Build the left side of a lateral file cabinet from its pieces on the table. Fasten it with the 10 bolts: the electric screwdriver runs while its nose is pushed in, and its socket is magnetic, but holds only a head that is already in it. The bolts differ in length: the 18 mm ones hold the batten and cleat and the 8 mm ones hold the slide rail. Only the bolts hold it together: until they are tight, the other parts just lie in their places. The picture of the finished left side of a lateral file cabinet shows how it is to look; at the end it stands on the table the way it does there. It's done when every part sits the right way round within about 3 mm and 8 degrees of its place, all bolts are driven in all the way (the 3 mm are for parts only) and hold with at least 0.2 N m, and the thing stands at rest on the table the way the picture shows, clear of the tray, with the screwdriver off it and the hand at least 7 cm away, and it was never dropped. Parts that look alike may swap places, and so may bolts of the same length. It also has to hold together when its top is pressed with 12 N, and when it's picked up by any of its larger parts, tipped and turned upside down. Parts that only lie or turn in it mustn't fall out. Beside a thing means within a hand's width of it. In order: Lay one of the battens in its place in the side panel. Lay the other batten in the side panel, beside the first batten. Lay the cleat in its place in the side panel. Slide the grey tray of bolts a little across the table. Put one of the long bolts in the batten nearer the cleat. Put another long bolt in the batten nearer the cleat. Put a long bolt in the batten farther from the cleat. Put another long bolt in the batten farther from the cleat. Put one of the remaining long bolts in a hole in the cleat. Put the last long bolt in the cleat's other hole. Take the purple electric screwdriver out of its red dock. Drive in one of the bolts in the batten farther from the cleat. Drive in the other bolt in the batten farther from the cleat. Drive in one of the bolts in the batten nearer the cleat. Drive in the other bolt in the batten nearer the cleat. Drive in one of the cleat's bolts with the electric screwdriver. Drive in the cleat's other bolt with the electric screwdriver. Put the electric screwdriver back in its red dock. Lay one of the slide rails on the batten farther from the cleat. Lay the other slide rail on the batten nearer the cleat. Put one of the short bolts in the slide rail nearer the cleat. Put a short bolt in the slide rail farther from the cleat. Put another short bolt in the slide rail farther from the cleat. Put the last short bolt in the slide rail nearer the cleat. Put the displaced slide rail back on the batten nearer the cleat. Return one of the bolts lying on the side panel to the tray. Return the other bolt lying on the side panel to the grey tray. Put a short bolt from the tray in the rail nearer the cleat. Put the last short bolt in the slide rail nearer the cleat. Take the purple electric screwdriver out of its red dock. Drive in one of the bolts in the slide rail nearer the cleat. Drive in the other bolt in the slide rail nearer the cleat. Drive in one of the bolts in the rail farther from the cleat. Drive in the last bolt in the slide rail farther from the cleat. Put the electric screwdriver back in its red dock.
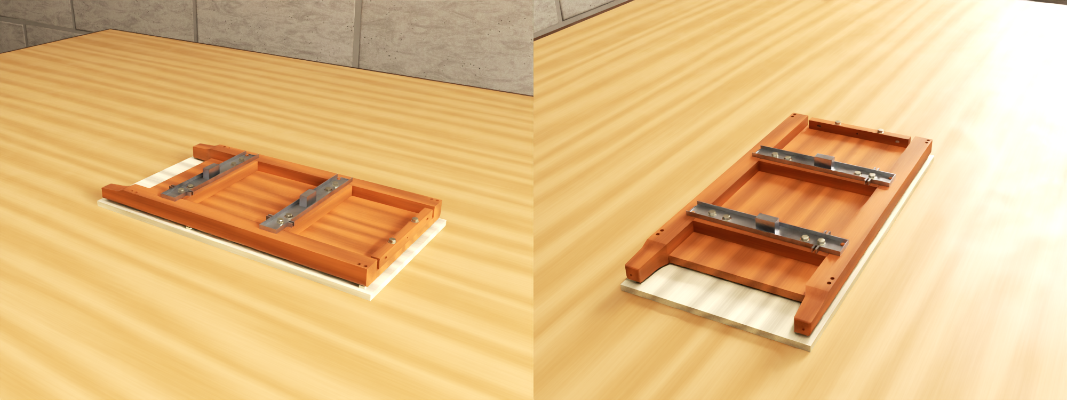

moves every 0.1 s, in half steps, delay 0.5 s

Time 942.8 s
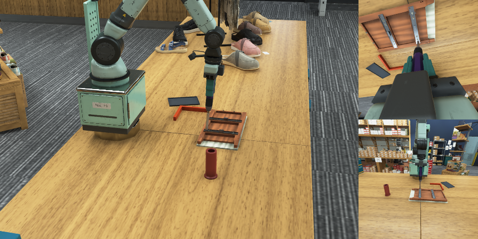C524 R524668688494600502474500403027e477547696

R502502500
R502502500
R502502498
R504502498
R504502498500500502500
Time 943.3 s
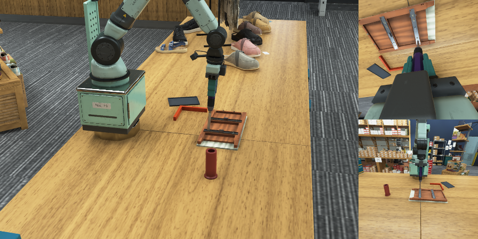C524 R526669688494600502474500403027e478548696

R506502498500500504500
R512502496502500508500
R526506493505500518500
R538508491507500526500
R540512491507500530500
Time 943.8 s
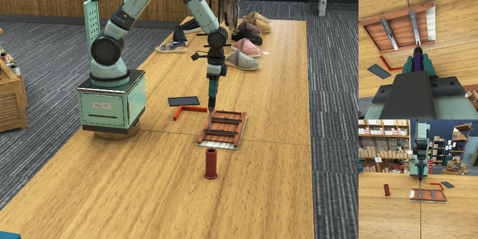C524 R527669687493600502474500403027e479549696

R536514491507500528500
R528510491507500520500
R516508495504500512500
R508504498502500506500
R496500502500500498500
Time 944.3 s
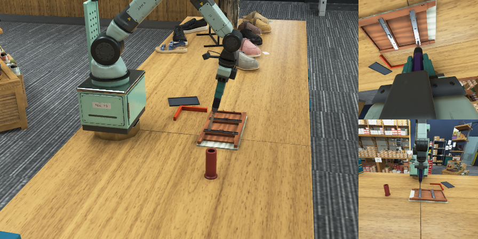C524 R534671686474596507474500403027e491559693

R478494507495500484500
R462488509491500474500
R454486512491500468500
R450490512491500466500
R448492514491500466500
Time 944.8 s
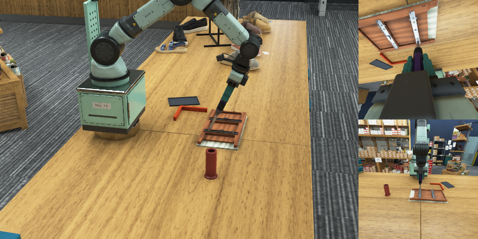C524 R538672684464593510474501403027e497567691

R452496512491500470500
R476498507495500484500
hold
hold
hold
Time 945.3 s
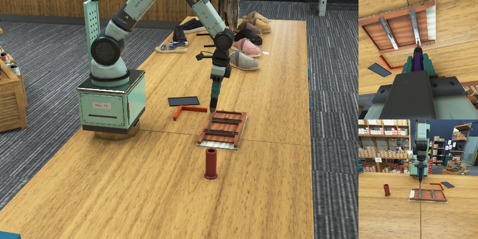C524 R526669688495600502474501403027e478548696

hold
hold
hold
R500504500
R500508500
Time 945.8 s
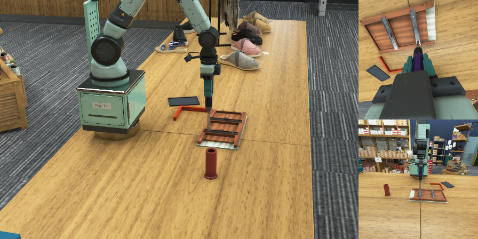C524 R523669688502600500474501403027e474545697

R500512500
hold
hold
hold
R498508500
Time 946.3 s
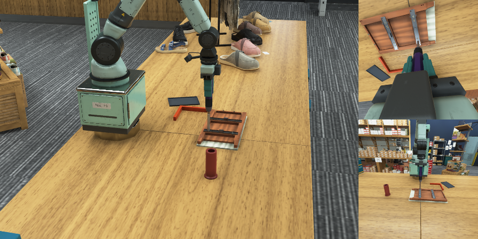C524 R523670688502600500474501403027e474545697

hold
hold
R500508500
hold
hold
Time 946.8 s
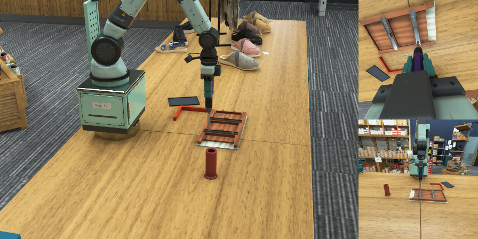C524 R523670688502600500474501403027e475546697

hold
R498508500
hold
hold
hold
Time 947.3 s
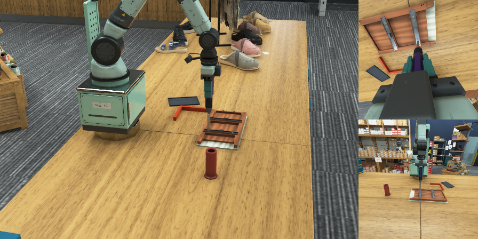C524 R523670688501600500474501403027e475546697

R500508500
hold
hold
hold
R498508500
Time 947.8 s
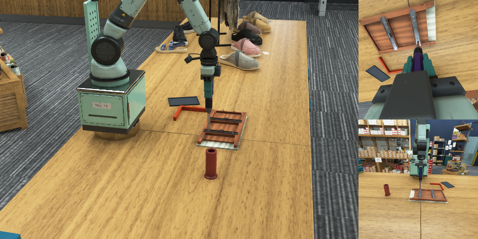C524 R523671688502600500474501403027e475546697

hold
hold
hold
hold
R500508500
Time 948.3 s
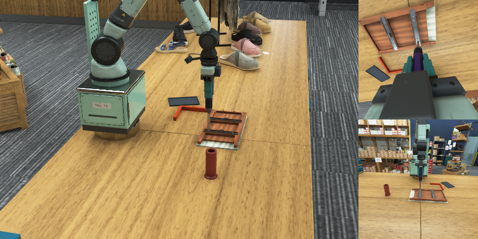C524 R523671688501600500474501403027e475546697

hold
hold
R498508500500502500500
hold
hold
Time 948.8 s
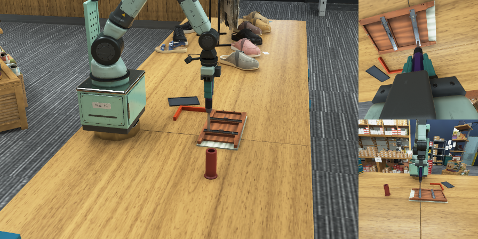C524 R523671688501600500474501403027e475546697

hold
hold
hold
Re506504490
hold
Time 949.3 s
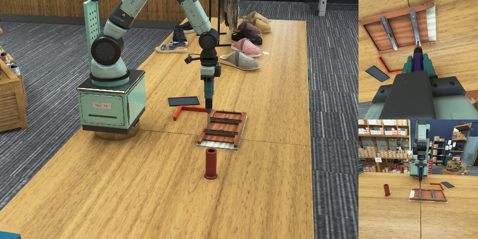C524 R523671688501600500474501403027e475546697

hold
hold
hold
hold
hold
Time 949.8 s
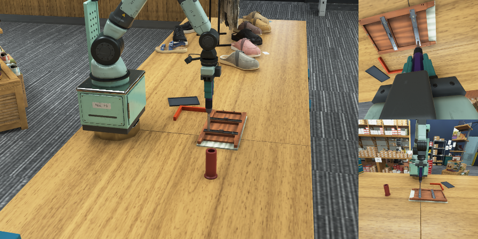C524 R523671688501600500474501403027e475546696

hold
hold
hold
hold
hold
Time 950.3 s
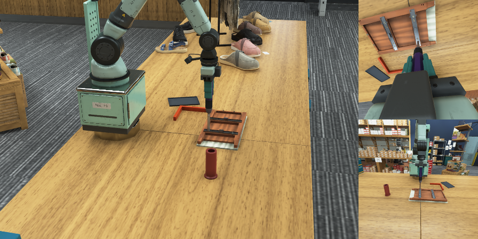C524 R523671688501600500474501403027e475546696

hold
hold
hold
hold
hold
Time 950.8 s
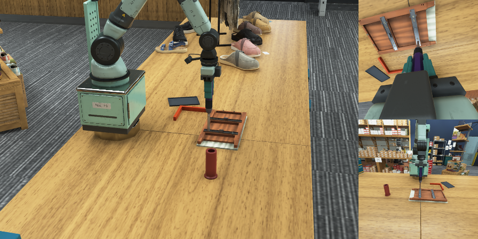C524 R523671688501600500474501403027e475546696

hold
hold
hold
hold
hold
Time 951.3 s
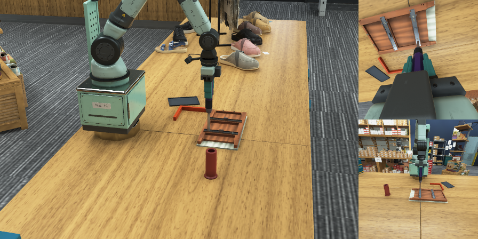C524 R523671688501600500474501403027e475546696

hold
hold
hold
hold
hold
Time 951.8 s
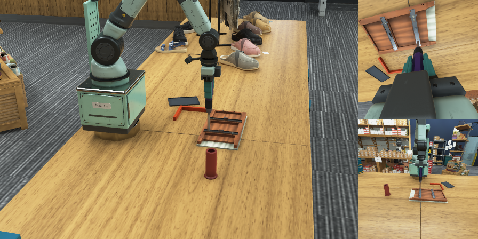C524 R523671688501600500474501403027e475546696

hold
hold
hold
hold
hold
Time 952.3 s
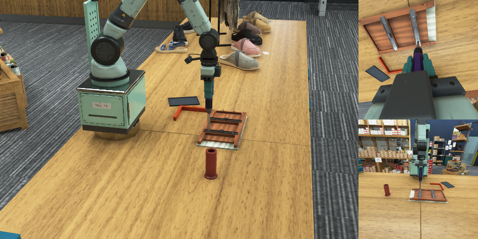C524 R523671688501600500474501403027e475546696

hold
hold
hold
hold
hold
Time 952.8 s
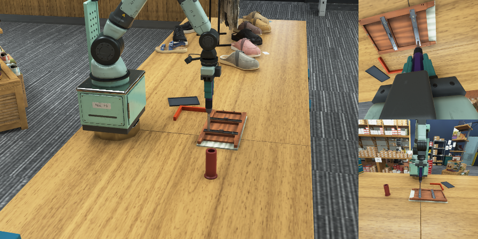C524 R523671688501600500474501403027e475546696

hold
hold
R500506500
R506500498500500504500
R514496496502500510500
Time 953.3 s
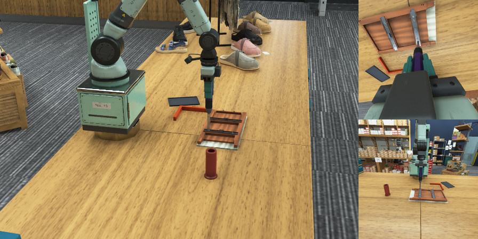C524 R523671688501600500474501403027e475546696

R524500493505500518500
R534506491507500524500
R540508489507500528500
R540510489507500528500
R536510489507500526500
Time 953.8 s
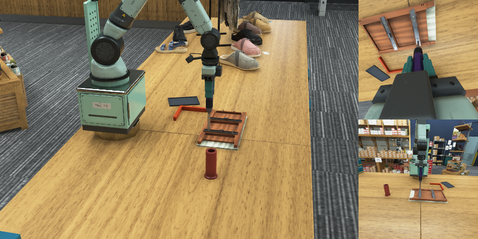C524 R525670688497600501474501403027e477547695

R532510491507500524500
R524508493505500516500
R514504496502500508500
R506500498
R502494500
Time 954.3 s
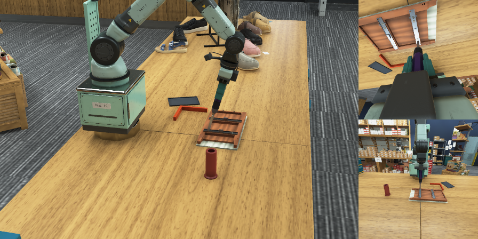C524 R535672685471595508474501403027e492561691

R500486502498500498500
R498480500498500494500
R506474498496500486500
R518472495493500480500
R530478493493500474500
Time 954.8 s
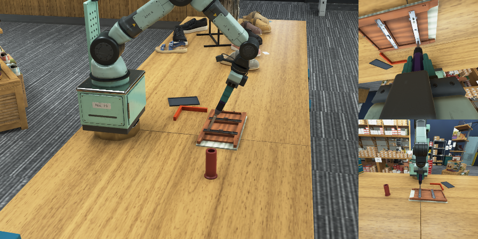C524 R538673685464593511474501403027e497567690

R536486491493500470500
R536492491493500472500
R528498493493500478500
R514504496496500488500
R504508498
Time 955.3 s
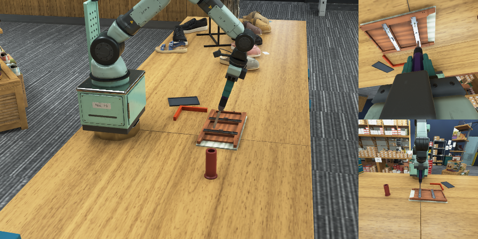C524 R541667684478597506474500403027e491560691

R502508500
hold
R500500500
hold
hold
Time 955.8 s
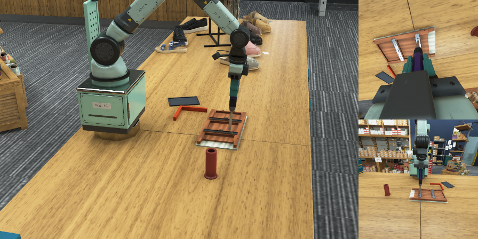C524 R547667682494600502474500403027e488557692

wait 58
R502502500
R504504500
R506504498
R506502498
R506500498
R506498498
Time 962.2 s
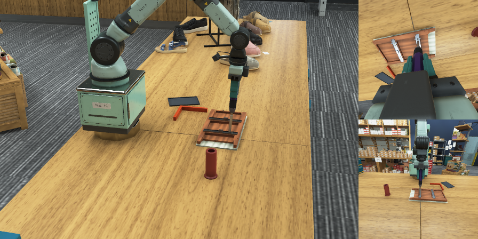C524 R547668682494600502474500403027e489558692

hold
hold
R498498500
R498496500
R498494500
